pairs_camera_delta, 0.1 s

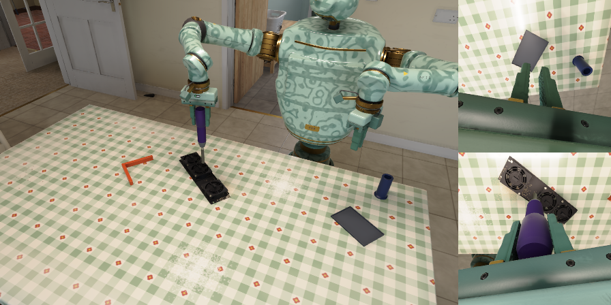R -97 -106 1075, -1 81 58, -98 -12 16, 37. L 385 -24 945, 0 81 58, 73 -40 56, 15. Base. Camera 821, 1 -81 -58

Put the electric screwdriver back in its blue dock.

R: position x=+1 y=-1 z=-1 rotation rx=+0.0 ry=-0.1 rz=+0.1 grip=-37 | L: position x=+1 y=+0 z=+0 rotation rx=+0.1 ry=-0.1 rz=+0.2 | base forward=-9 left=+40 turn_left=+0.0
